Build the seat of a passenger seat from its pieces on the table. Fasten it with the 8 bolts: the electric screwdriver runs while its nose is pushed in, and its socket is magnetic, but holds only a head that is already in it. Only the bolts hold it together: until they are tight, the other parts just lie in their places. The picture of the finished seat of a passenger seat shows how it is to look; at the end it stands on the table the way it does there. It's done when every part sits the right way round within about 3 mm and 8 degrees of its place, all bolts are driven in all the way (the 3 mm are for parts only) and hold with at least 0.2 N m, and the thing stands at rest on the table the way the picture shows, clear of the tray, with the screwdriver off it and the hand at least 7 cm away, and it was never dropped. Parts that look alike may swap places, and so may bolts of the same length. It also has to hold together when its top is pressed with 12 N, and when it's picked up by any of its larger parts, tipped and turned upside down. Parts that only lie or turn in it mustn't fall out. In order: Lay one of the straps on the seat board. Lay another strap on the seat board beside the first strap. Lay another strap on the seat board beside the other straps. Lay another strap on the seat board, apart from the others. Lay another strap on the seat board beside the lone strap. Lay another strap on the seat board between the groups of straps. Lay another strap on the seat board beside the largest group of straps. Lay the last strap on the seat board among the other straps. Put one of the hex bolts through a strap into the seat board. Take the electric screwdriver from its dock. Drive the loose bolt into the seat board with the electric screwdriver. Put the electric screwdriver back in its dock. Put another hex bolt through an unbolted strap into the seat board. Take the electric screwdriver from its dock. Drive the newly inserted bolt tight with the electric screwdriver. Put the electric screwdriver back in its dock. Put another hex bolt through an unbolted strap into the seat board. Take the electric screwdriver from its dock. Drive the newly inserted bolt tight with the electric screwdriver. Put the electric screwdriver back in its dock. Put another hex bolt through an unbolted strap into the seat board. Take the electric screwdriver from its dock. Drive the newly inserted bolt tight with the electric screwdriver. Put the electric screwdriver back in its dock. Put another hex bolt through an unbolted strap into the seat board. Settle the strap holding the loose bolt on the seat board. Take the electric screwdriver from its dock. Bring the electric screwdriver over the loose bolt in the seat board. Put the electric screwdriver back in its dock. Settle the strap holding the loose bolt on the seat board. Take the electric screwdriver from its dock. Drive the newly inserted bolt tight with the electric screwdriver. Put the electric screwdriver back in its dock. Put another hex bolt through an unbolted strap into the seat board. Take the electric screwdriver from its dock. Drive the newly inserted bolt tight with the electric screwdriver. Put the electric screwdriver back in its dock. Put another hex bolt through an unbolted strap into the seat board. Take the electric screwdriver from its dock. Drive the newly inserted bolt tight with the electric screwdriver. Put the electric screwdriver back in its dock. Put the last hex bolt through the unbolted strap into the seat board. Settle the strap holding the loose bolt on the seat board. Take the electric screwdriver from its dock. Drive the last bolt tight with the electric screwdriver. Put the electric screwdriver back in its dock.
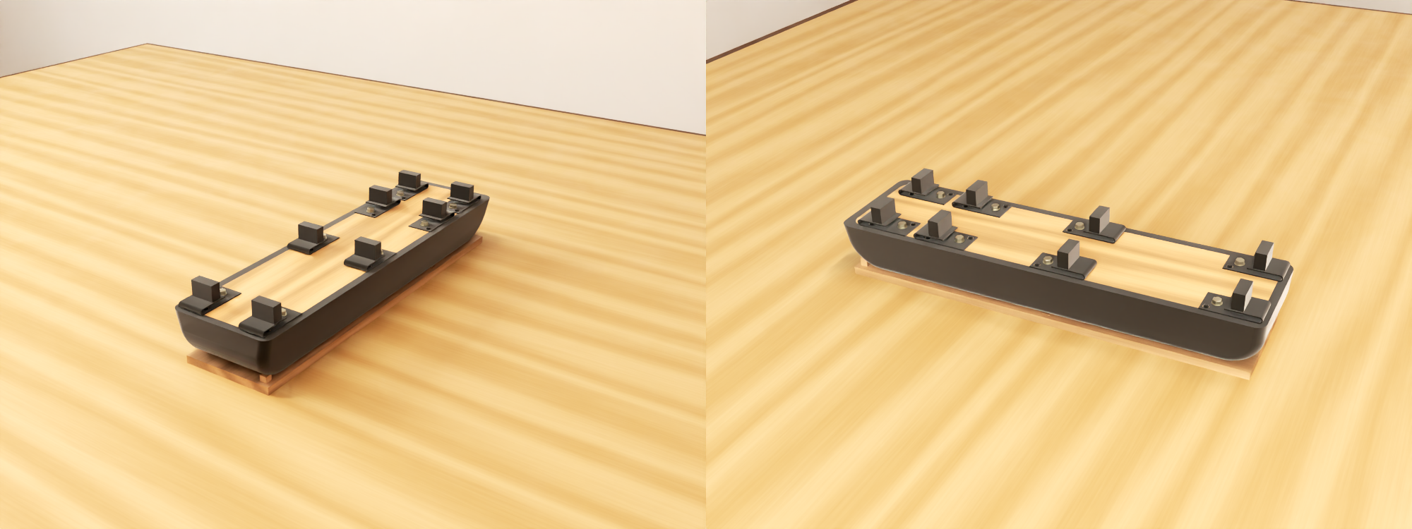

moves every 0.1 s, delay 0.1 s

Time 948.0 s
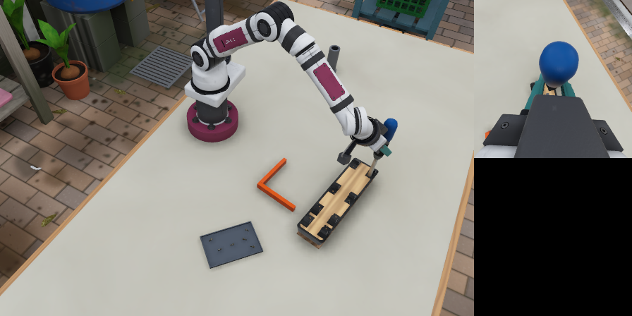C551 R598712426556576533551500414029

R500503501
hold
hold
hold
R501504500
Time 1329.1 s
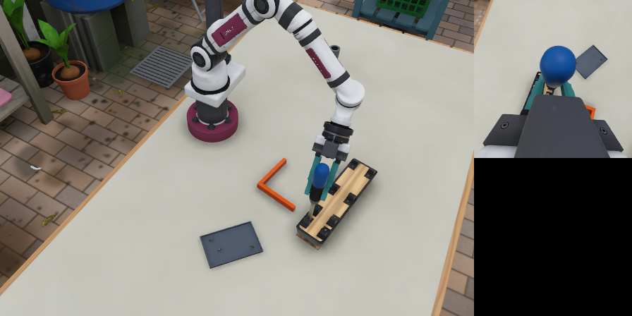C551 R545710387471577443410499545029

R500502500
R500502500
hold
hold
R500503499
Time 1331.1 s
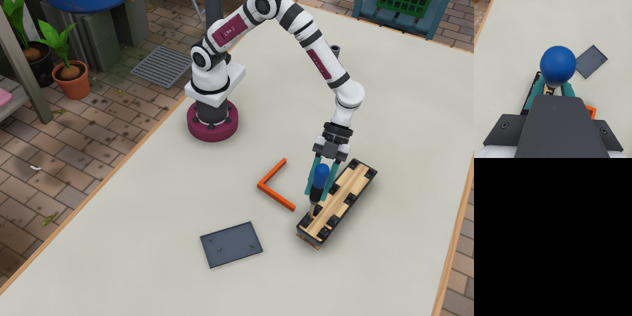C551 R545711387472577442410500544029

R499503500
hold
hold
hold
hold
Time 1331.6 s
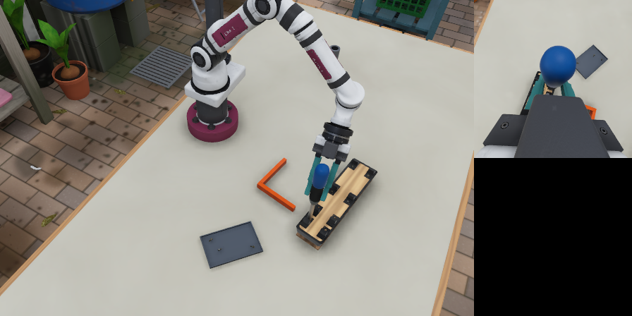C551 R545711387471577443410500544029

hold
hold
hold
hold
hold
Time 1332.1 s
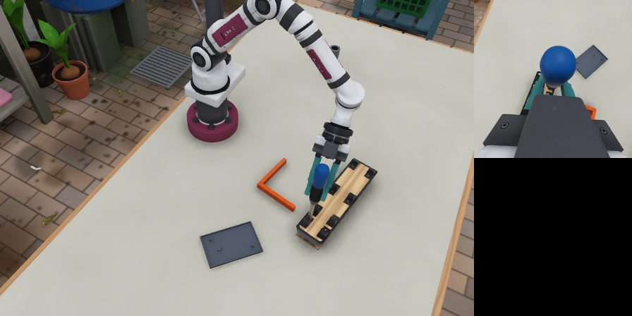C551 R545711387471577443410500544029

hold
hold
hold
hold
hold
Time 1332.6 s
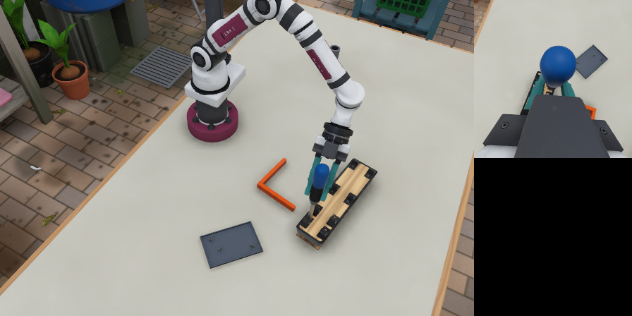C551 R545711387471577443410500544029

hold
hold
hold
hold
hold
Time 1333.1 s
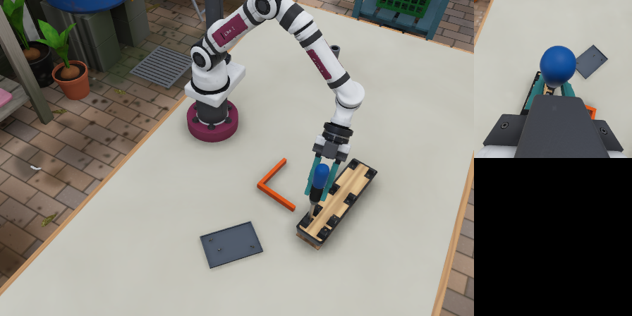C551 R545711387471577443410500544029

hold
hold
hold
hold
hold
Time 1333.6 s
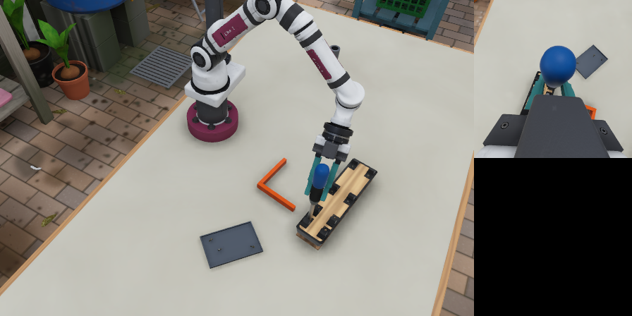C551 R545711387471577443410500544029

hold
hold
hold
hold
hold
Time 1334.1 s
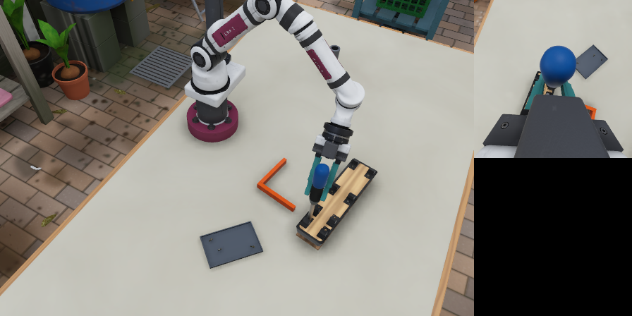C551 R545711387471577443410500544029

hold
hold
hold
hold
hold
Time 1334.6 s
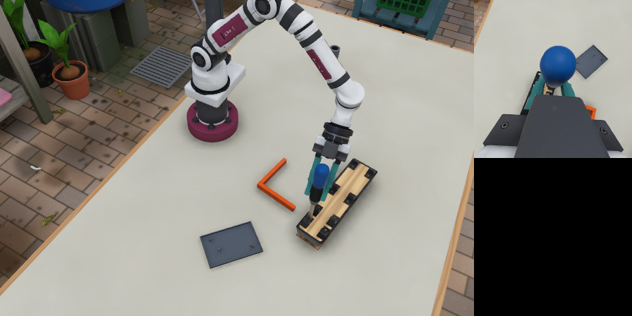C551 R545711387471577443410500544029

hold
hold
hold
hold
hold
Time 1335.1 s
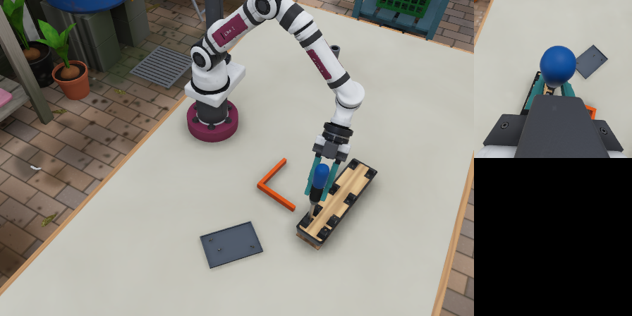C551 R545711387471577443410500544029

hold
R500501500
R501498500
hold
R502501502500500500500
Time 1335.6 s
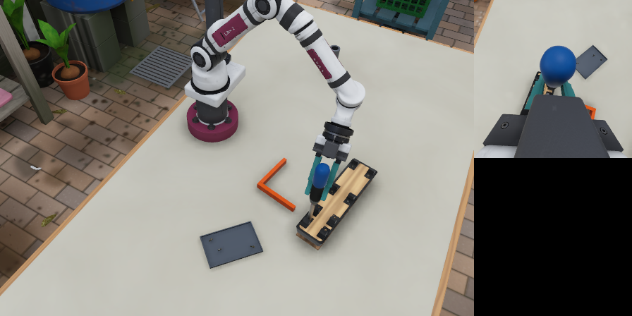C551 R545710387471577443410499545029

R505501503499500501500
R507502504498500503500
R509502504498500504500
R511501505497500504500
R513502507497500505500
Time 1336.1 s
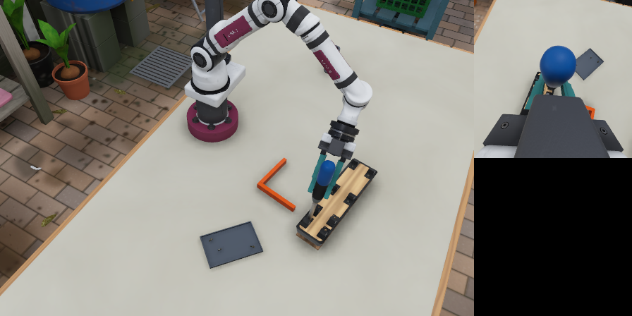C551 R549710389463570439411492545029

R515503509496499506500
R515504509496499507500
R514505509495499507500
R514505508496499507500
R514504507497499507500
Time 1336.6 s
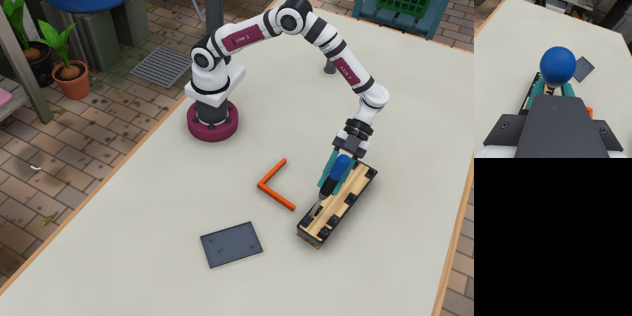C551 R555711392451555432414481547029

R512504505497499505500
R509504504496499505500
R506503503496500506500
R505502502497500505500
R503501501498500503500
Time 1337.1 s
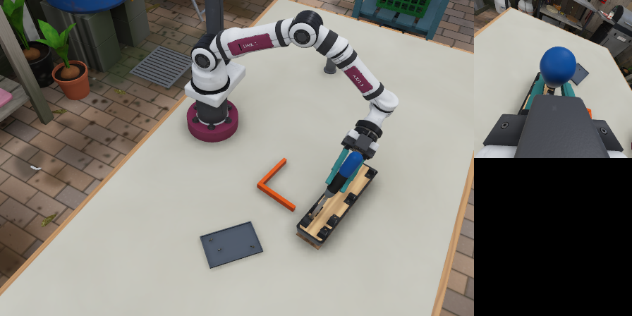C551 R560712395445542428417473548029

R502499500
R501497500500500501500
R501495501
R501496501
hold
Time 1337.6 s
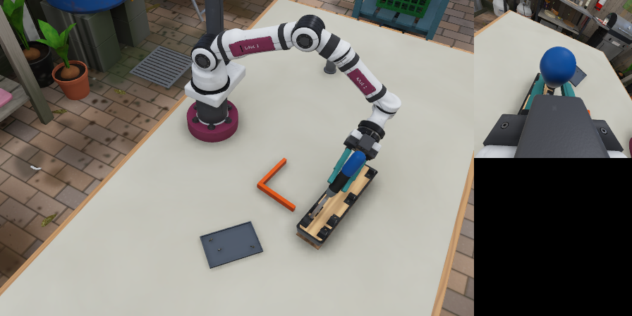C551 R560711395444540428417471549029

hold
hold
R500499500
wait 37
R501496500
R502490501
R504485510501498500500
R508482527502495499500
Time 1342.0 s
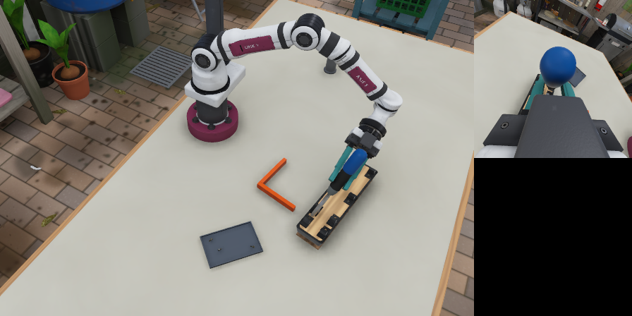C551 R561708396444540428417471548029

R509482542505490499500
R507484548508486499500
R505487550509482500500
R507488552510480500500
R509489552511478500500
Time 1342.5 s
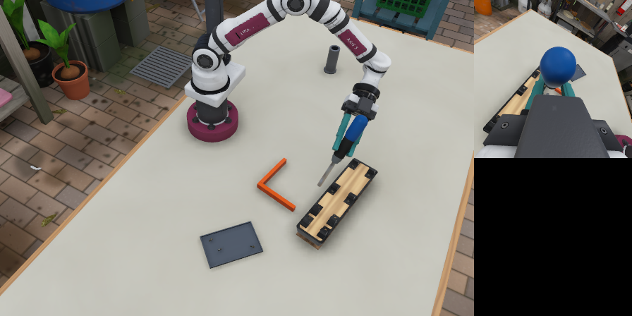C551 R566699422469551420406469516029

R510491551511476501500
R509492550511476502500
R508492551511475502500
R507492551510474501500
R507492552510473501500
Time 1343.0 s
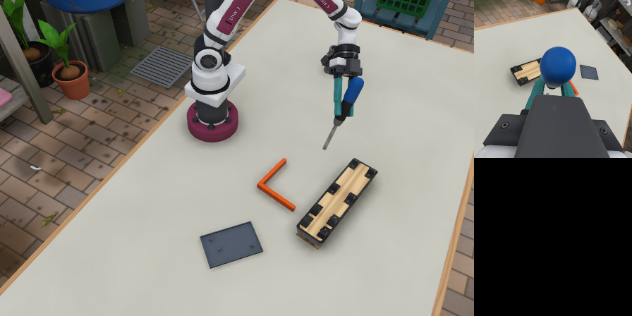C551 R571695447502565424410468470029

R508492552510473502500
R510492553509473503500
R510493554508472502500
R509494552508471502500
R508494551508471502500
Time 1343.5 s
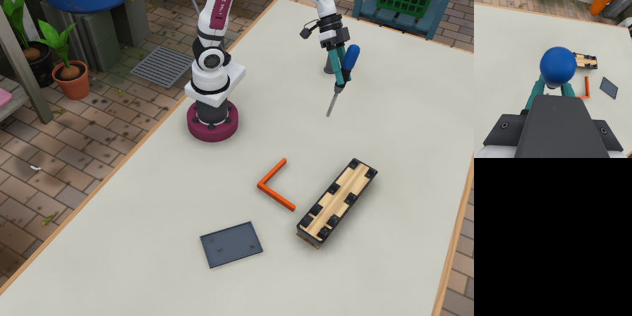C551 R576691476535576445439474425029

R508493552508471501500
R508493553507471501500
R508493551507471501500
R509494551507471501500
R509496553506470500500
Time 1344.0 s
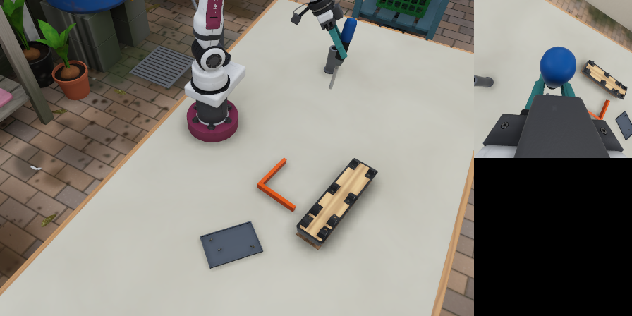C551 R581688503554582479487484402029

R508498553506470499500
R507498552507471499500
R507498550507472499500
R508499546506474499500
R508499544506476499500
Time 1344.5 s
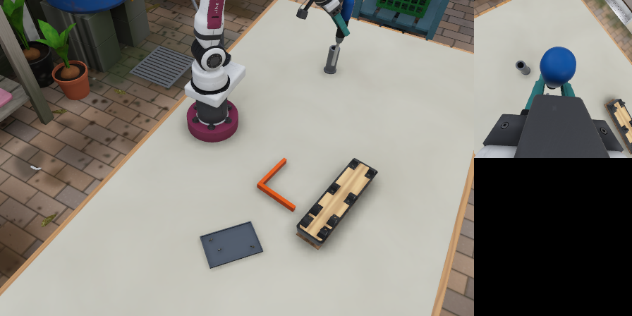C551 R586688533554582521543494410029

R508500545506477498500
R508504546506478498500
R509508547505481498500
R509517540504486498500
R507533524
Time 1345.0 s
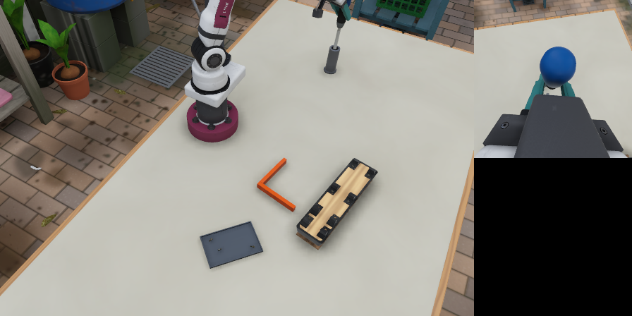C551 R590691555545578544571499429029

R504543511502498499500
R502542504
R501538500
R500532499
R501525498
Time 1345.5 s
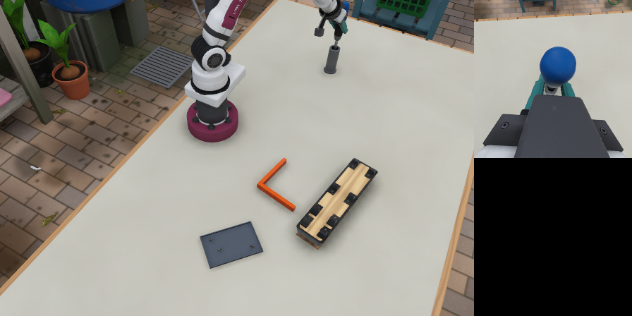C551 R592714560544576547573500432029

R500518498
R499512498
R499507499
R500504499
hold
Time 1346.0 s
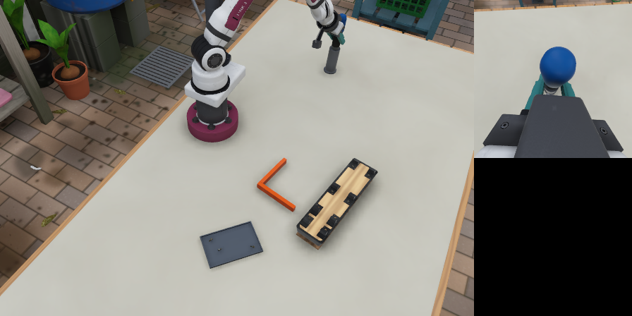C551 R592720560544576547573500432029

hold
hold
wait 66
R501502500499500500526
hold
hold
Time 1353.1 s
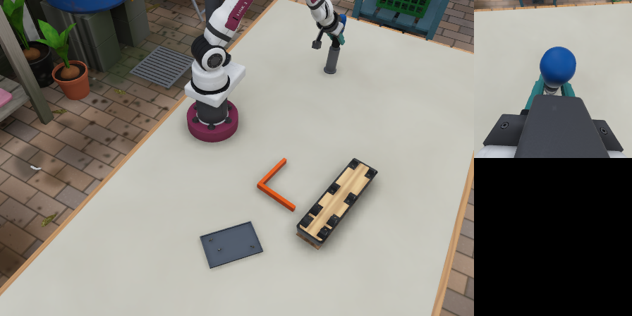C551 R592720560543577547573500432029

hold
hold
hold
R498498498
R492495492
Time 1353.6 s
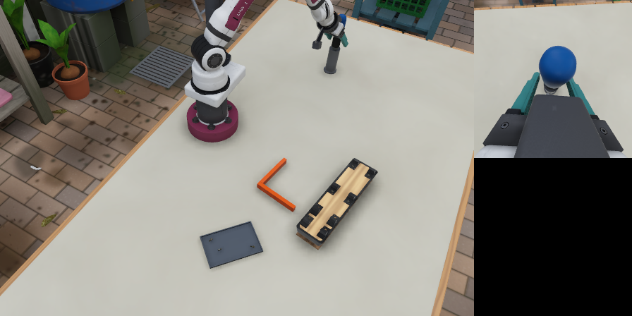C551 R592720560544577547573500432055

R485491484
R476485474
R478482465500501501500
R496486461500503502500
R513493458499506503465
